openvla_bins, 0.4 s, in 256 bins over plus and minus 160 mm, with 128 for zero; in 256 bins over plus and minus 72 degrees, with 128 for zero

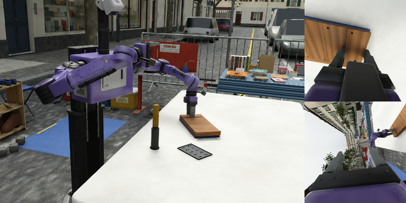R 14 -212 1301, 61 -19 77, -4 96 27, 74. L 243 81 1863, -2 98 22, -20 -22 96, 58. Base. Camera 1392, 3 -96 -28

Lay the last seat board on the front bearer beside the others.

128 128 128 128 128 128 201 128 128 128 128 128 128 199 128 128 128
